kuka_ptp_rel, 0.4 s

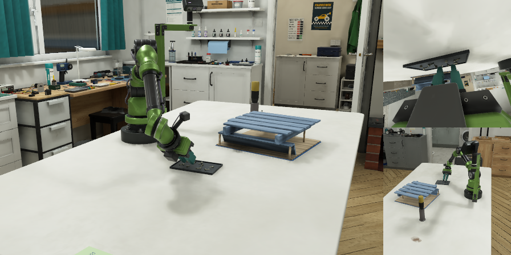R joints 53 55 1 79 -2 105 -3, 328 -240 34, 7 76 -64, -99 10 1, 20. Camera 847 -1303 430, -42 88 -24, 90 43 0

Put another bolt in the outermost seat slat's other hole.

PTP_REL {A1 0.14, A2 1.08, A3 -0.14, A4 -0.22, A5 0.37, A6 -0.84, A7 -0.24}
GRIP(11.9)
